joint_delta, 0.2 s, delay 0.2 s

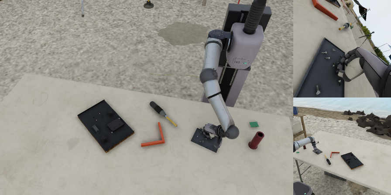R joints 87 10 53 56 103 100 -9, 492 -135 6, -7 -8 -99, -62 -78 11, 2, tips 14 28 91, 15 50 92, 5 36 62, -8 34 56. Torso joints 739. Base. Camera 1227 -302 1125, -64 -15 -76, -22 98 -1

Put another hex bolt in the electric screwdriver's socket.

R488496497486496493495499t500500500i500500500m500500500r500500500 B500500500
